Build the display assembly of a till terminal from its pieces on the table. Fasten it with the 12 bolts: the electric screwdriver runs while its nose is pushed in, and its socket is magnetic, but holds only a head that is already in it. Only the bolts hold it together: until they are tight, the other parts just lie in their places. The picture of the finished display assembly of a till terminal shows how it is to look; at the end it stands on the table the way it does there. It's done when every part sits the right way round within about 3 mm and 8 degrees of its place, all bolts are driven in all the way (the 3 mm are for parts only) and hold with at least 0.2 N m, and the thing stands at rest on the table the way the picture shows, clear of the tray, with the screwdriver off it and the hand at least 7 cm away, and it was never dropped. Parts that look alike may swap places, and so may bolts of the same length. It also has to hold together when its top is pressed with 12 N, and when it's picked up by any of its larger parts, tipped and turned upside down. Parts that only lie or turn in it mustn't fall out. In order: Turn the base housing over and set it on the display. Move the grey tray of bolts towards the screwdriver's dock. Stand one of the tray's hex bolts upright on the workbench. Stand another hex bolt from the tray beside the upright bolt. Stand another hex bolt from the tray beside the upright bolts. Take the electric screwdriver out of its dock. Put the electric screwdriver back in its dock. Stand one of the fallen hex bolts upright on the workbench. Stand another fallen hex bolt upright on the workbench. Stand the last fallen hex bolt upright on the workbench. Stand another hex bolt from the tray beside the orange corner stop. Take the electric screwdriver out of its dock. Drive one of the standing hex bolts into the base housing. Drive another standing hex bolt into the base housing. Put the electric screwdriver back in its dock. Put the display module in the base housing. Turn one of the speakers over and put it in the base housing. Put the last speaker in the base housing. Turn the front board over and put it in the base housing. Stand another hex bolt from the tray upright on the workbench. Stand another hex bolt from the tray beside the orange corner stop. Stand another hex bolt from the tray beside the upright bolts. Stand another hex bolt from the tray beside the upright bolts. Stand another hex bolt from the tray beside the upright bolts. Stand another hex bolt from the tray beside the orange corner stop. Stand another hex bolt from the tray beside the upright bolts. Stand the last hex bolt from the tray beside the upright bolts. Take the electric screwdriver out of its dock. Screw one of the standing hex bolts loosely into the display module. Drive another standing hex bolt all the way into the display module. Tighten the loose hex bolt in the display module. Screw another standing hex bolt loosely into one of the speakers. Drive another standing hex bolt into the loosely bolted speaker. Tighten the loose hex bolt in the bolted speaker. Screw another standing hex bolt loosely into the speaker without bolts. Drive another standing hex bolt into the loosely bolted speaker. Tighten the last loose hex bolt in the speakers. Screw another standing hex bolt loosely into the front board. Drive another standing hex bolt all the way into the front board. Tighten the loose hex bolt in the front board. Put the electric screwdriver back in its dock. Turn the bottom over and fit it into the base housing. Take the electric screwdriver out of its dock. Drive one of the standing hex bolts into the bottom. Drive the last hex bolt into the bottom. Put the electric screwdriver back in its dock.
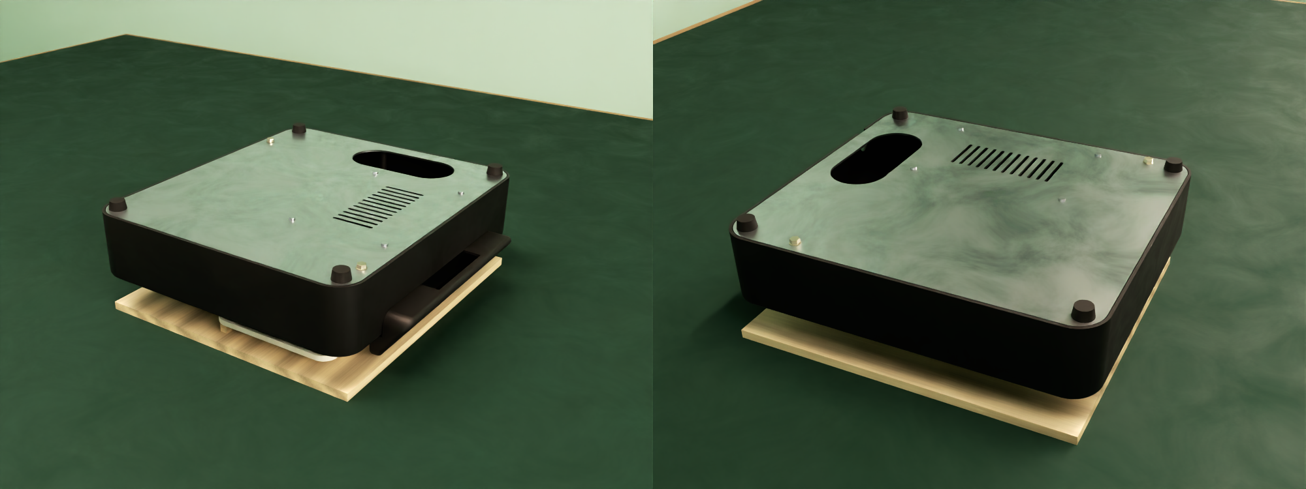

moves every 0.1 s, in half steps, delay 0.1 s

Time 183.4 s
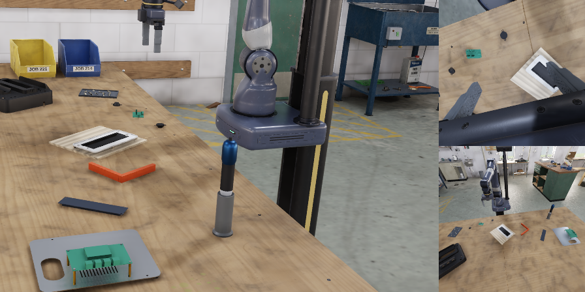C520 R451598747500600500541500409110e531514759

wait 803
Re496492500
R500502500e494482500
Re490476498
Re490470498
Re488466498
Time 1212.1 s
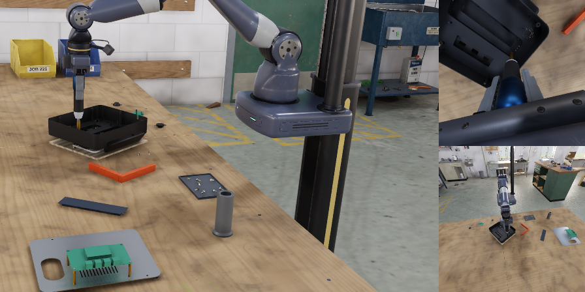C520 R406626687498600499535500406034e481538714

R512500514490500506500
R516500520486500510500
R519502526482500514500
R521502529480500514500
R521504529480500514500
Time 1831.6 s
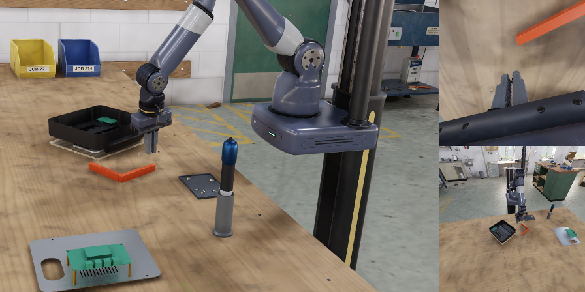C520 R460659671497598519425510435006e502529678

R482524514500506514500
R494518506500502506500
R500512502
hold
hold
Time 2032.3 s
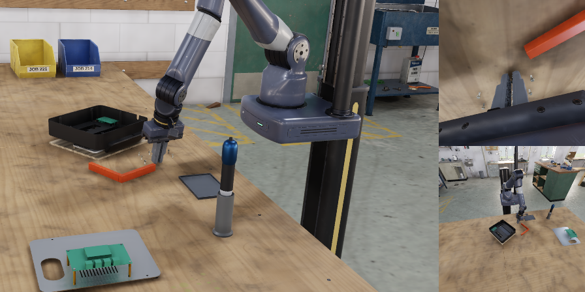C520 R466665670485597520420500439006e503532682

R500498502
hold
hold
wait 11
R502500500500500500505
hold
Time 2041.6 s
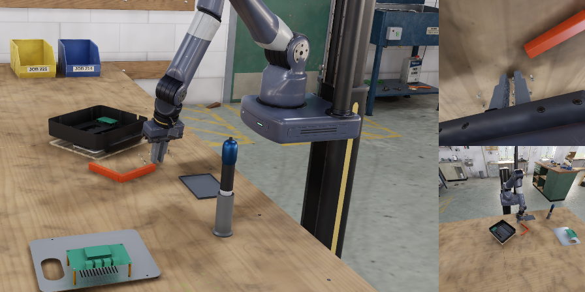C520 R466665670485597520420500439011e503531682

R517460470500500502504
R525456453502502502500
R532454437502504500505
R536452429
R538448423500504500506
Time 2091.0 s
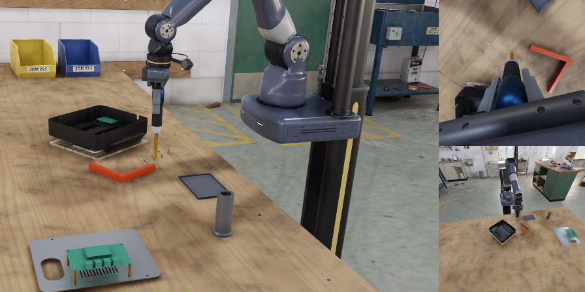C520 R465628672500600500496500400035e516510703

hold
hold
hold
hold
hold
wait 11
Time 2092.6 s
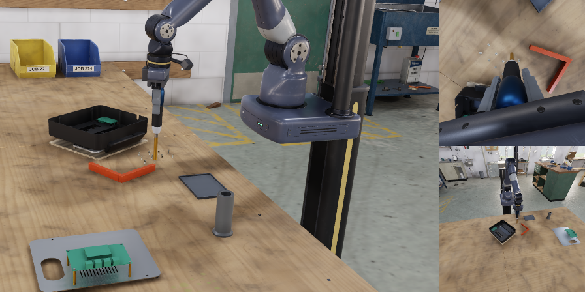C520 R465628672500600500496500400035e516510703

hold
R500498500
R500498498
hold
R502498502
R502494502
R502484502
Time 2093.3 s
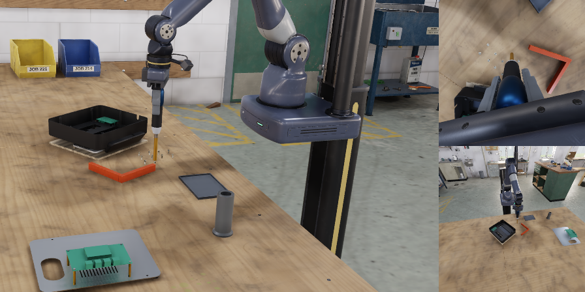C520 R465628671500600500496500400035e516510703

R502462502
R500440502
R502430504
R504436504
R504458504
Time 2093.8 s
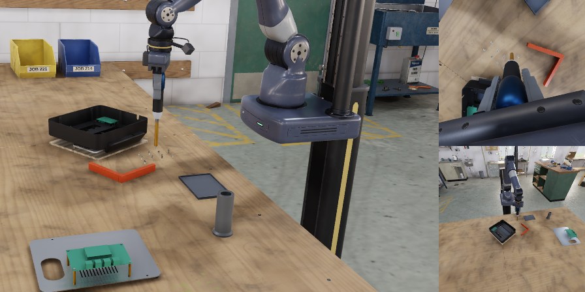C520 R465615672500600500496500400035e522506706

R502484502
hold
hold
hold
hold
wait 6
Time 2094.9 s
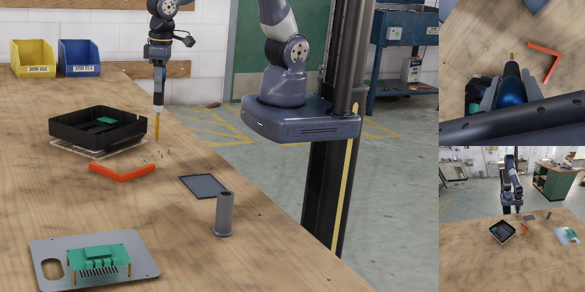C520 R466612672500600500496500400035e524505708

hold
hold
hold
hold
hold
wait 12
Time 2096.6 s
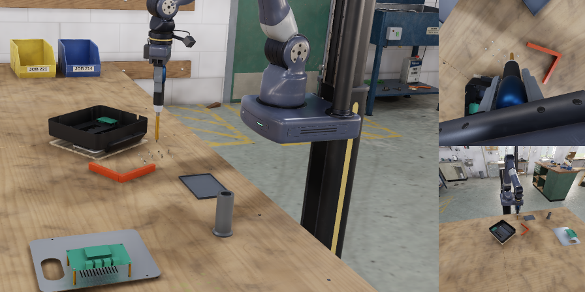C520 R466612672500600500496500400035e524505708

hold
hold
hold
hold
hold
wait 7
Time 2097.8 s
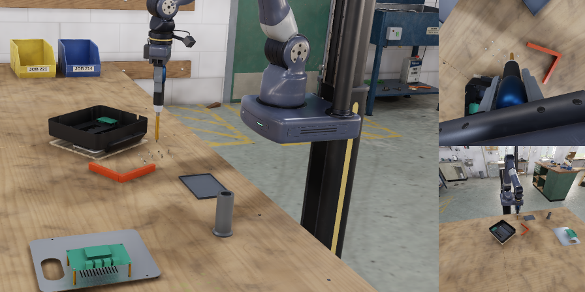C520 R466612672500600500496500400035e524505708

hold
hold
hold
hold
hold
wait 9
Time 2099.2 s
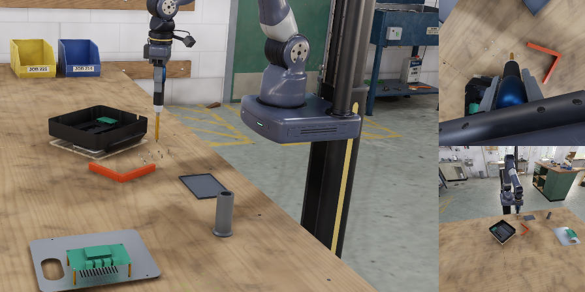C520 R466612672500600500496500400035e524505708

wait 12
R500490504
R498480506
R492474518
R483470534
R473476553
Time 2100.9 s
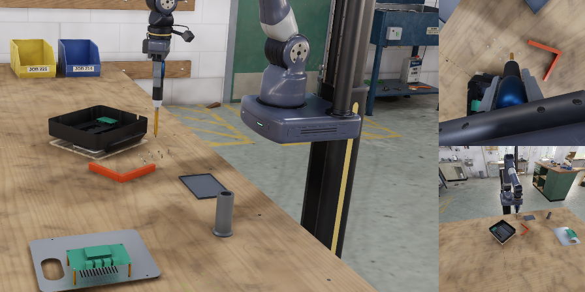C520 R464608674500600500496500400035e525504709

R462486571
R454490581
R448492587
R446494591500500500500
R446494591
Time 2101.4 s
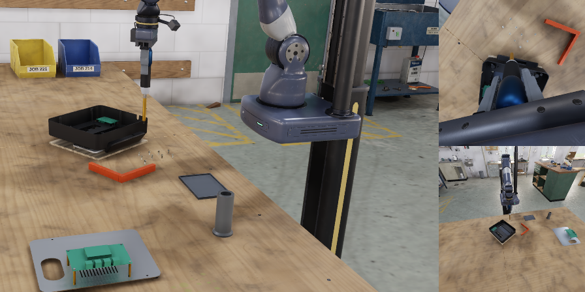C520 R452605695500600500496500400035e522504716

R450496585
R456500575
R465502557
R477500535
R490498518
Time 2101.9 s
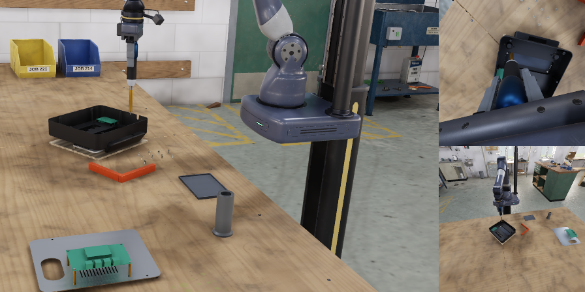C520 R440605715500600500496500400035e514507723

R498498506
hold
hold
hold
hold
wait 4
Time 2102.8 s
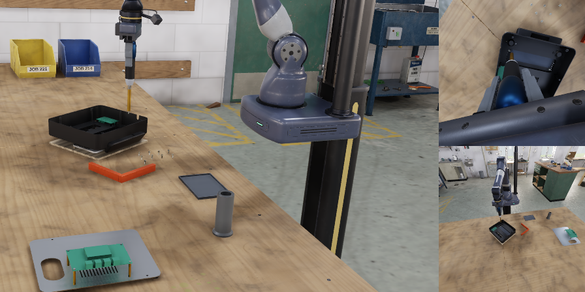C520 R439606716500600500496500400035e513508724

hold
hold
hold
hold
hold
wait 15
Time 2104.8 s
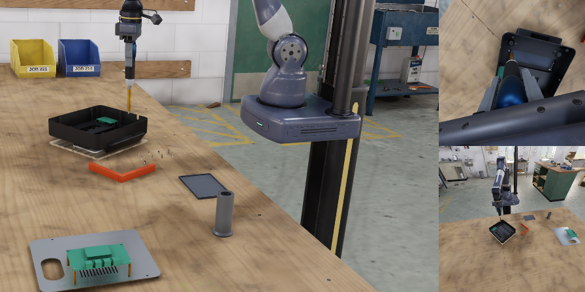C520 R439606716500600500496500400035e513508724

hold
hold
hold
hold
hold
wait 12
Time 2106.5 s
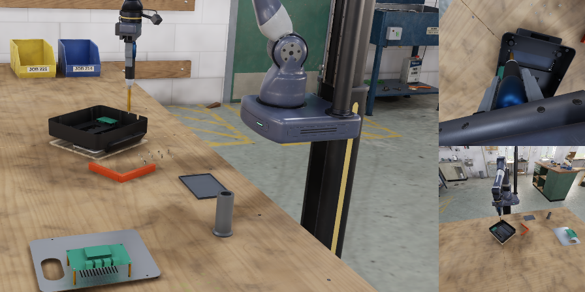C520 R439606716500600500496500400035e513508724

hold
hold
hold
hold
hold
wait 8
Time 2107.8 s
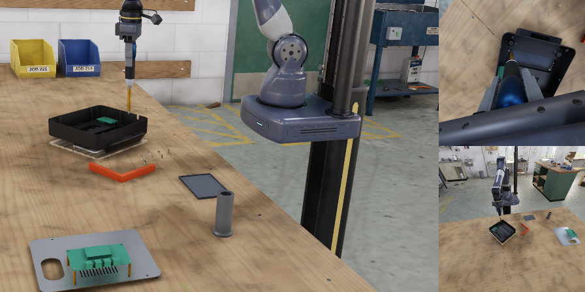C520 R439606716500600500496500400035e513508724

hold
hold
hold
hold
hold
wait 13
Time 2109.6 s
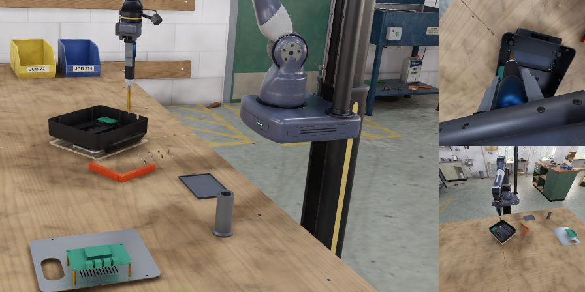C520 R439606716500600500496500400035e513508724

hold
hold
hold
hold
hold
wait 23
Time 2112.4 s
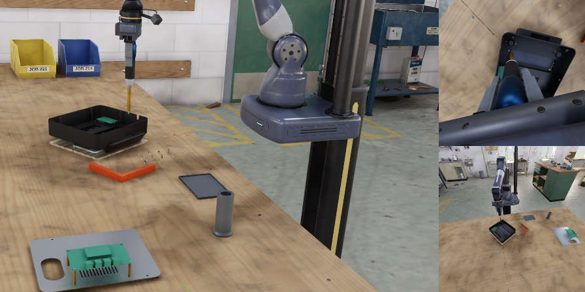C520 R439606716500600500496500400035e513508724

hold
hold
hold
hold
hold
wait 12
